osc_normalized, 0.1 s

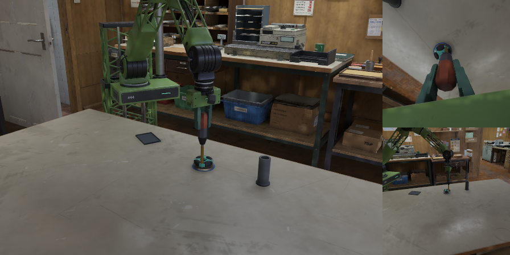R 960 -26 165, -1 0 -100, 12 -99 0, 31. Base. Camera 1985 -552 599, -85 40 -35, 42 91 0

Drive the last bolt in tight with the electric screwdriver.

[0.000, 0.000, 0.000, 0.000, 0.000, 0.000, 1.00, 0.000, 0.000, 0.000]
